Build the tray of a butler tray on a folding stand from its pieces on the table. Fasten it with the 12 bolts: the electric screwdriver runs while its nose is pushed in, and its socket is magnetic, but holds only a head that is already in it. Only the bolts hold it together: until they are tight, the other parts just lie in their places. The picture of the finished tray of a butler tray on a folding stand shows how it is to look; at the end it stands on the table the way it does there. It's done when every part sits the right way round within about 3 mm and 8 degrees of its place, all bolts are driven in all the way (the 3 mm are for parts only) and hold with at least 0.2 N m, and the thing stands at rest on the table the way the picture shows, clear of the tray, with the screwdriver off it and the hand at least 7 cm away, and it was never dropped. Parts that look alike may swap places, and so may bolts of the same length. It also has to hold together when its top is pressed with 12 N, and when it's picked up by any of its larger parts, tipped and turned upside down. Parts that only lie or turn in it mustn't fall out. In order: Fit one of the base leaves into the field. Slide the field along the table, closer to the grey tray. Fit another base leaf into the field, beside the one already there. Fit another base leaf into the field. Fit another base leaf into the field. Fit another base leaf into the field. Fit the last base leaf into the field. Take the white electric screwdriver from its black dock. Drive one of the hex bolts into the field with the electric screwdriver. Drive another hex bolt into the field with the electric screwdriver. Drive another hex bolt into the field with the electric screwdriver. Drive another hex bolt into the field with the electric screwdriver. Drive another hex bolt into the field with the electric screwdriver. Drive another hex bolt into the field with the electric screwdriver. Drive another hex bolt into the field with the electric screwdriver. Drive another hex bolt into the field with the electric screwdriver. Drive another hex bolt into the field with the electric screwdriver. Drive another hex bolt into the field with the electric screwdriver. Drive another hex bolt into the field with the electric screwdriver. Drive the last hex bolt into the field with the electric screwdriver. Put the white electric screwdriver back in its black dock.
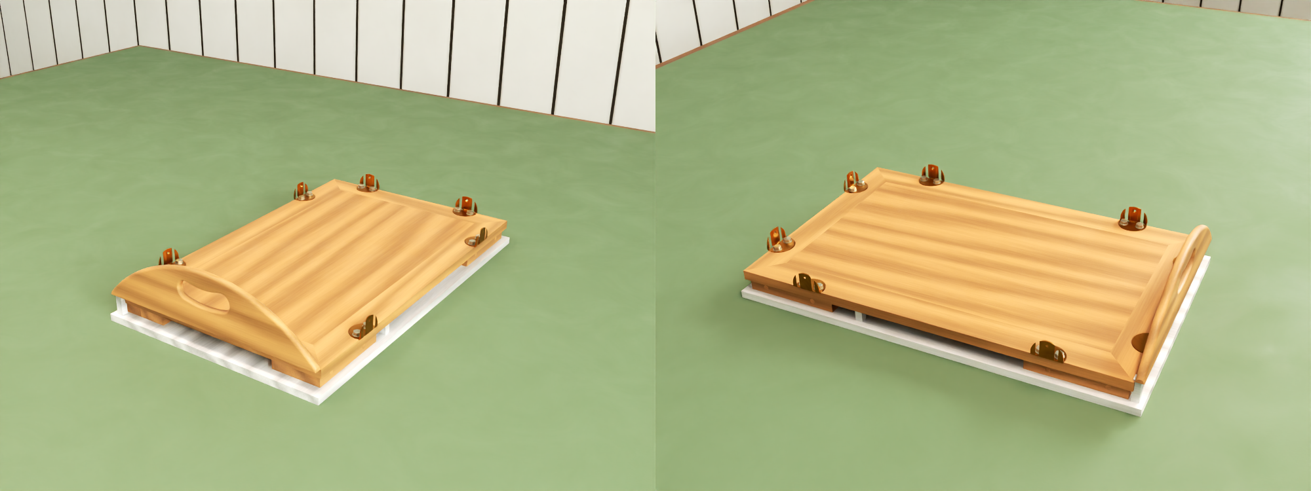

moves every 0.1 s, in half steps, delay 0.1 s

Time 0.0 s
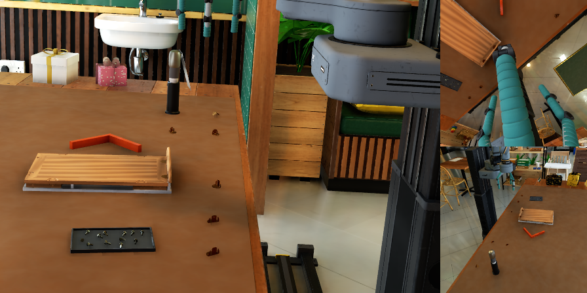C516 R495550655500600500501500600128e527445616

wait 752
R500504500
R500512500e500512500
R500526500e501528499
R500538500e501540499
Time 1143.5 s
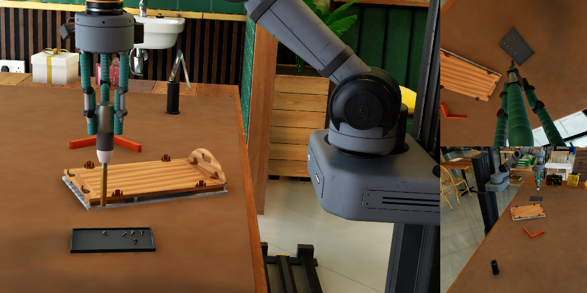C516 R453581549502600502510502401037e507510533

R514512465499528499500
R508508479499516499500
R505502490500508500500
R502500496500502500500
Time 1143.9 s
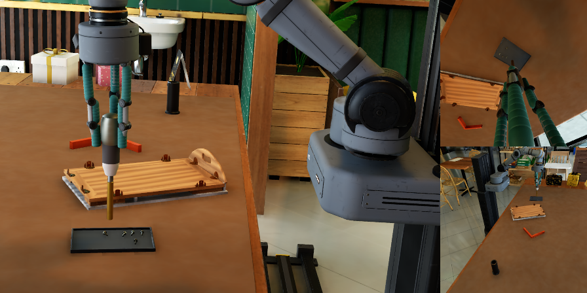C516 R456584542503600502491502400037e511511528

hold
hold
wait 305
R497504506
R493512510
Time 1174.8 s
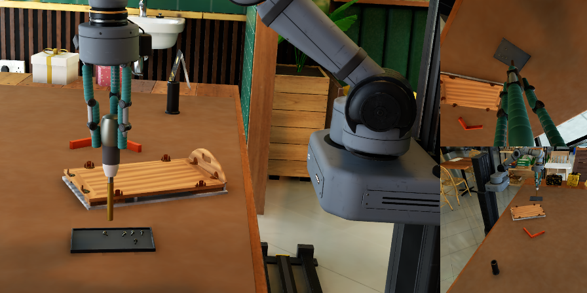C516 R456584542503600502491502400037e511511528

R490522512
R490526512
R493524513
R497518508
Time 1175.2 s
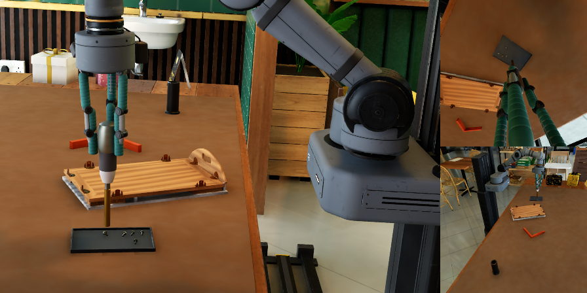C516 R454589544503600501491502400037e509513529

R497510503500496500500
R499506499500488500500
R497504497500470500500
R496502496500450500500
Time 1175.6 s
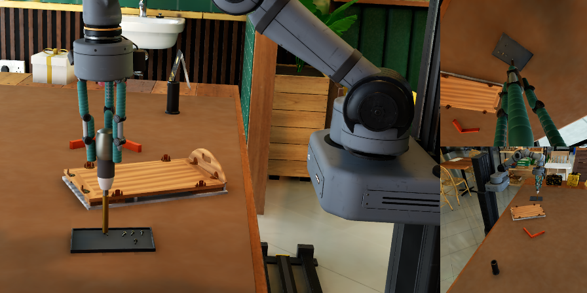C516 R453592545503600502495502400037e508515530

R493502493500434500500
R493502490499422501500
R495502489499418501500e504500493
R495502489499418501500
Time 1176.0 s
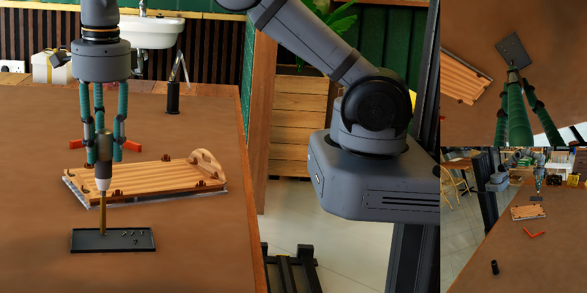C516 R452592544502600503541502409037e508513529

R495500489500416500500
R493500490500416500500
R496502490499418499500
R496502490499418499500
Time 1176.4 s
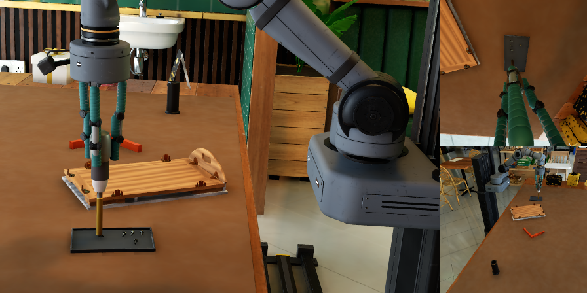C516 R451592542500600504587502450037e509512527

R495502489497416500500
R495502489499416501500
R495500491499418501500
R495500491500418500500e499502499
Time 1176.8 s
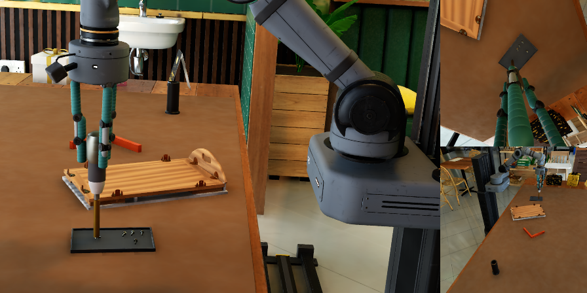C516 R450592539498600503599501511037e509510527

R495502491499418499500
R495502491500418500500
R493502490500418500500
R493502490500416500500
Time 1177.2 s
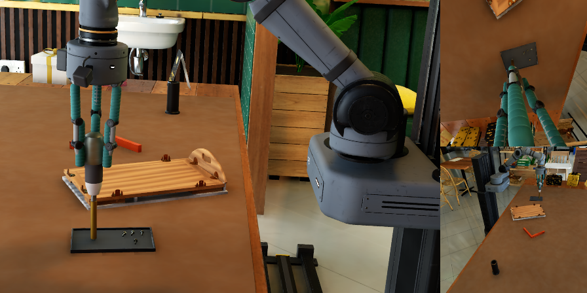C516 R449592538497600502574501567037e509509526

R493502490499416499500
R496502490499416499500
R496500490497418500500
R495500489499418501500e494502500
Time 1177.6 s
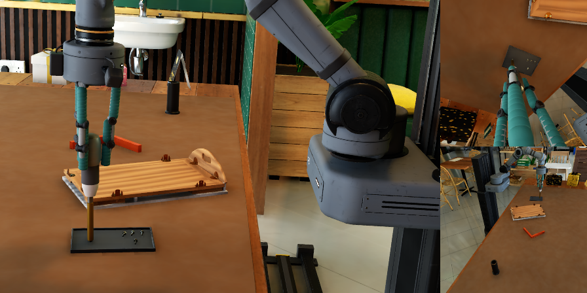C516 R448592536498600500520500598037e507507526

R493500490500416500500
R496500493500416500500
R496500493500418500500
R497500491500418500500
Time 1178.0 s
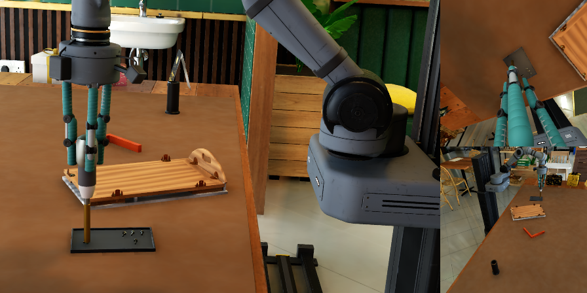C516 R447592533498600498459501591037e506507526

R496502490500418500500
R495502489499416499500
R493502490499416499500
R495500491500418500500e490504495
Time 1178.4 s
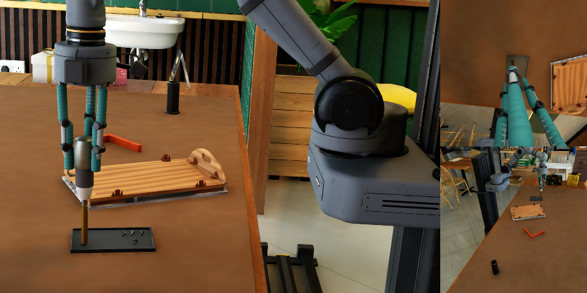C516 R446592531500600498413501550037e503506526

R495500491499420501500
R495500489499426501500
R493500490500442500500
R493500490500460500500
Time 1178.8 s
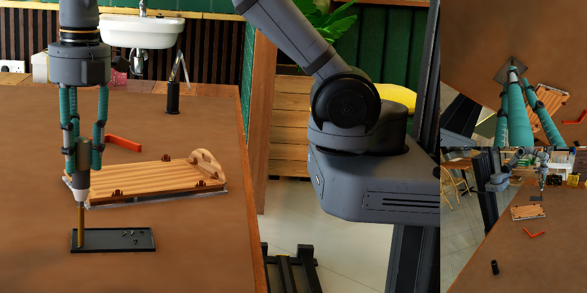C516 R445592529502600498400502492037e501506526

R495500491499480501500
R495498494
hold
R497498500500500500500
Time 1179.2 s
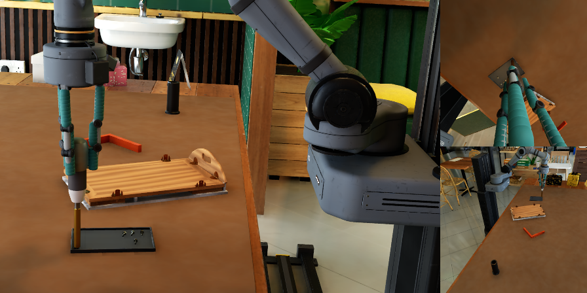C516 R444592528502600498404502473037e500506525

hold
R499494501
R501488501499504501500
R504484504497512503500
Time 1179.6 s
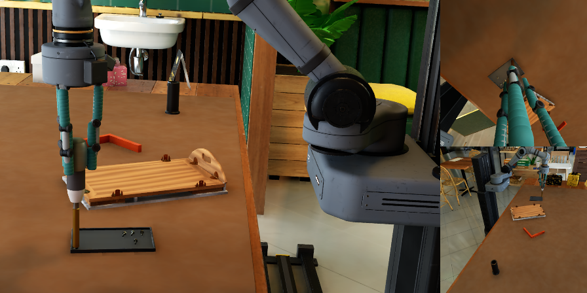C516 R443591528502600498404502473037e499506525

R510486510493526504500
R512490516490538504500
R514496520486550505500
R515500522483556505500
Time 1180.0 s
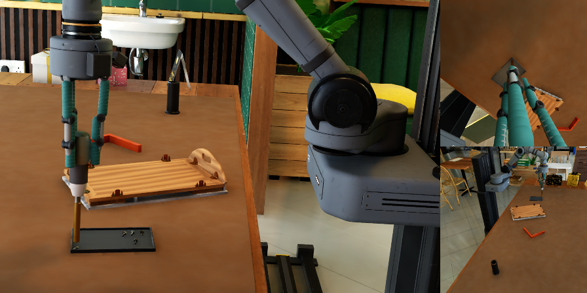C516 R445589530499600493400498491037e503504527

R518502522481558504500
R519502523482558501500e532498519
R518504525480558499500
R516504523479556498500
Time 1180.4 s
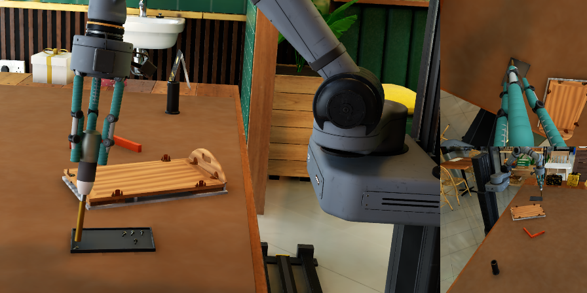C516 R448590534490598481406497535037e511502532

R516504523477556496500
R515504522476556495500
R515506522476556495500
R515508522475556494500
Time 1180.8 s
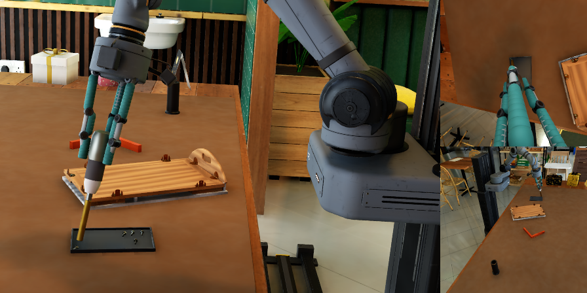C516 R452591539481594471430508571037e516501538

R515508522472554491500
R514508520471552489500
R514510520472552488500
R516510520471552486500
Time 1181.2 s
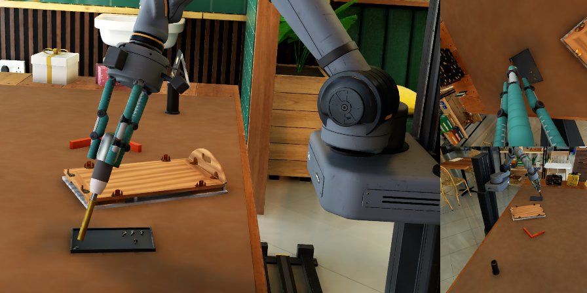C516 R455593544473588462465528589037e519501544

R516510520468550486500
R515512522467548485500
R515514522467548482500
R514514520465548481500
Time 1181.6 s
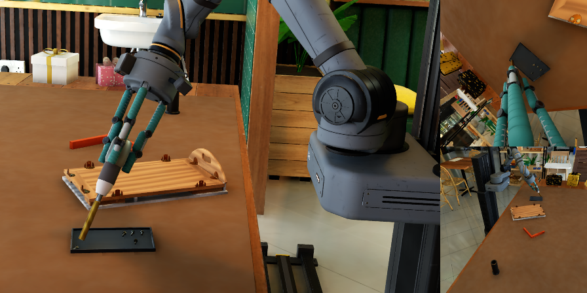C516 R458596548465581453504551586037e520502551

R514514520465546481500
R514516520464544479500e502522540
R514516517462544478500
R512516516462542478500
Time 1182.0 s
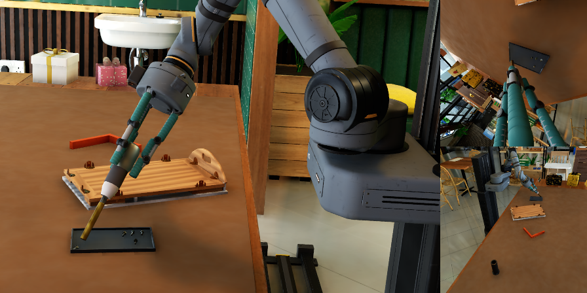C516 R461600553459574446540568562037e519506559

R512516516461540476500
R512516516460540475500
R511516517461538473500
R511518517460536472500
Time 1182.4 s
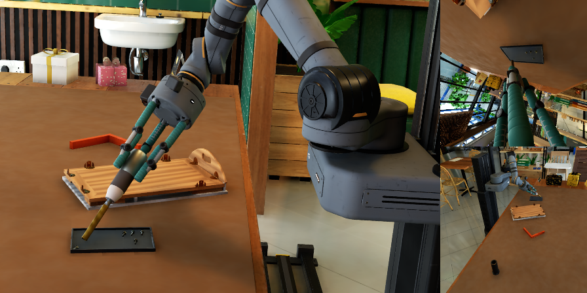C516 R463603556454564439567571524037e519511569

R509520516458534470500
R509518513461530473500
R507510507476518484500
R501502501492508494500
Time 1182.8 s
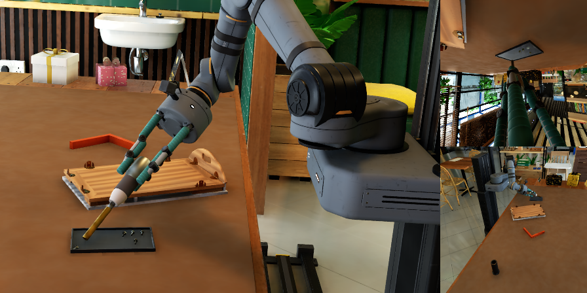C516 R465608560450555433582556485037e517518580

hold
hold
hold
hold
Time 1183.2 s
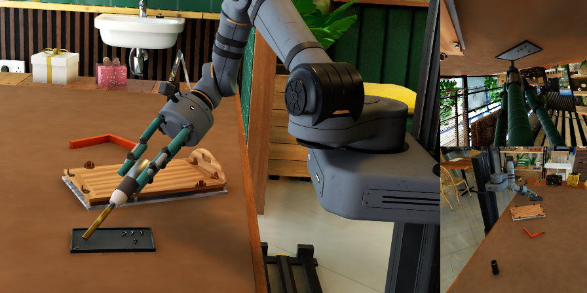C516 R465608560449554433583553480037e517518581

hold
R504502502492504497500
R507510507475514485500
R508514512468520478500
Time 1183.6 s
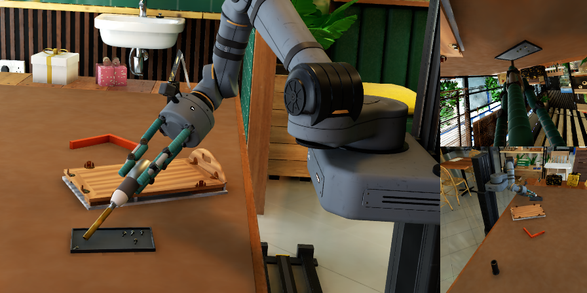C516 R466609560449552432583549476037e517519582

R505512511474518481500
R504508504485510490500
hold
hold
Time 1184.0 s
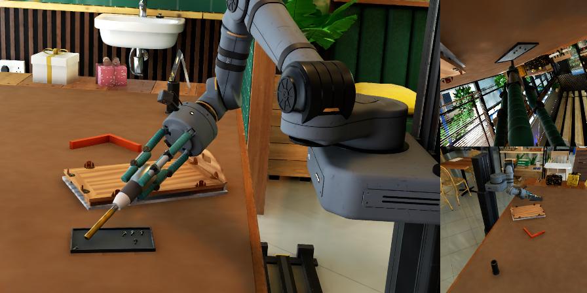C516 R467611561448547429585534460037e517524588

hold
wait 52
R500498497499502499500
R499500490499504499500
R499502484500504500500
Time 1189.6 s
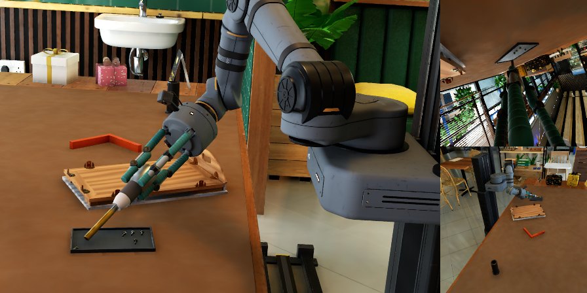C516 R467611561447547429585534459037e517524588

R498504483499504501500
R498504483497504500500
R499506487
R499508493
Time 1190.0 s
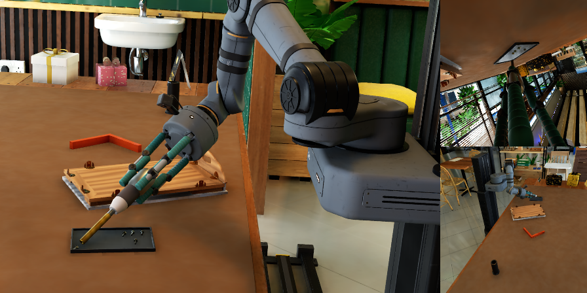C516 R466612558445547431584533456037e517524586

R499504499500500500500
hold
hold
hold
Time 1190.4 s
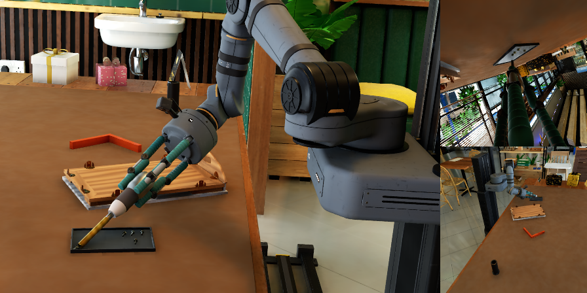C516 R466613557445547431583533456037e517525586

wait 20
R497498497
R496498496
R497500494
R499500496
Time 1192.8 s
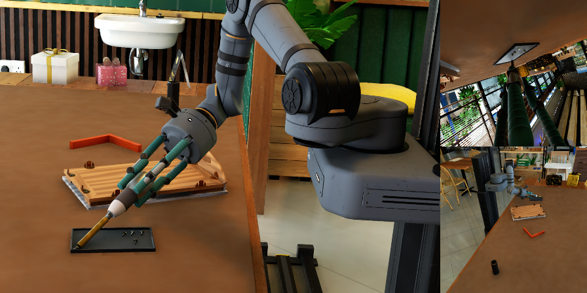C516 R466613556445547431584533456037e516524586

R496500496
R496500496500502497500
R497500497495506491500
R500500500489510486500e503500494
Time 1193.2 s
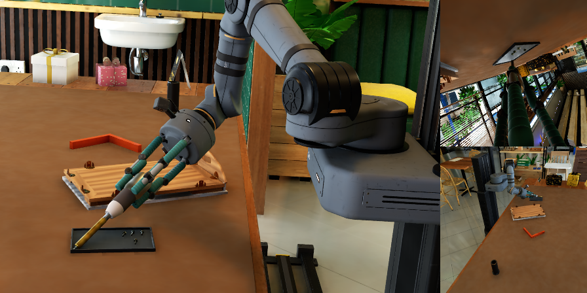C516 R465613556445547431583532455037e516524585

R500500500488510484500
R500500500492508488500
R499500501503500500500
R499500501511492512500
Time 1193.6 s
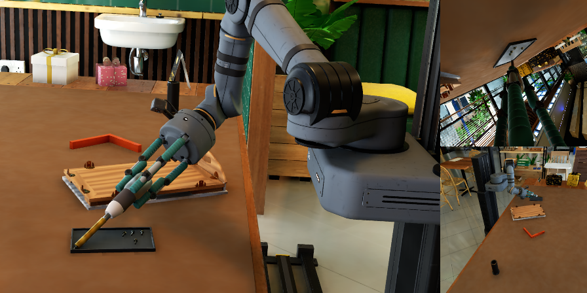C516 R465613555445547431583520448037e516525585

R499500501514488517500
R499498501515488519500
R500498500516488520500
R500498500512492513500
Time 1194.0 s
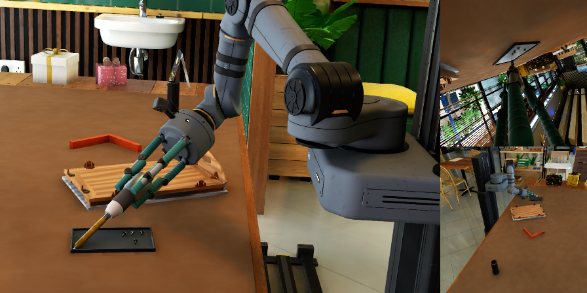C516 R465613556445547431583534456037e516525585

R500498500500500500500
R501498501493506490500
R505496506
R508494509
